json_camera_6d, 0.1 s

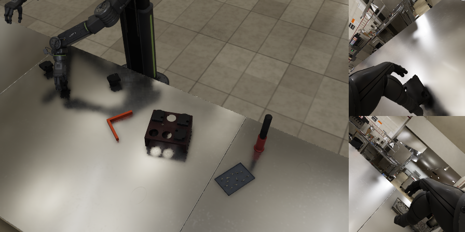R -811 -483 1775, -19 91 37, -34 29 -90, 56, tips 12 5 104, 20 74 105, 5 74 106, -9 34 55, -18 33 50. L -587 -175 1810, 0 64 76, 0 -76 64, 81, tips 13 8 104, 20 -87 105, 5 -87 105, -8 -33 56, -18 -33 50. Base. Camera 1326, 0 -65 -76
{"right": {"position": [-0.811, -0.483, 1.775], "rotation": [0.923, 0.290, -0.252, -0.336, 0.292, -0.895], "gripper": 0.056, "thumb": [0.012, 0.005, 0.104], "index": [0.020, 0.074, 0.105], "middle": [0.005, 0.074, 0.106], "ring": [-0.009, 0.034, 0.055], "little": [-0.018, 0.033, 0.050]}, "left": {"position": [-0.587, -0.175, 1.810], "rotation": [-1.000, 0.003, 0.000, -0.002, -0.765, 0.644], "gripper": 0.081, "thumb": [0.013, 0.008, 0.104], "index": [0.020, -0.087, 0.105], "middle": [0.005, -0.087, 0.105], "ring": [-0.008, -0.033, 0.056], "little": [-0.018, -0.033, 0.050]}, "base": [0.000, 0.000, 0.000]}

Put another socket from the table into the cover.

{"right": {"position": [-0.811, -0.483, 1.775], "rotation": [0.924, 0.290, -0.251, -0.335, 0.292, -0.896], "gripper": 0.057, "thumb": [0.012, 0.004, 0.104], "index": [0.020, 0.074, 0.105], "middle": [0.005, 0.074, 0.105], "ring": [-0.009, 0.034, 0.055], "little": [-0.018, 0.033, 0.050]}, "left": {"position": [-0.587, -0.167, 1.820], "rotation": [-1.000, 0.000, -0.002, -0.002, -0.763, 0.647], "gripper": 0.080, "thumb": [0.013, 0.007, 0.104], "index": [0.020, -0.086, 0.105], "middle": [0.005, -0.087, 0.105], "ring": [-0.008, -0.033, 0.056], "little": [-0.018, -0.033, 0.050]}, "base": [0.000, 0.000, 0.000]}
